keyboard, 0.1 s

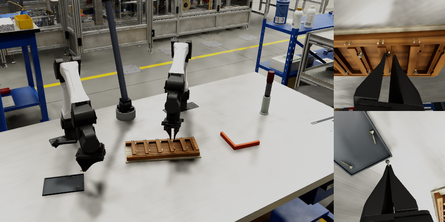R -299 836 1060, 13 99 6, 6 -6 100, 2. L 46 823 1281, -4 97 -25, 99 0 -13, 13. Camera 873, 1 48 88, 100 -2 0

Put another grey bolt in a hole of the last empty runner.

R> d12 f1 w16 i2 e6 l2 x2 L> a4 r9 w2 k1 e1
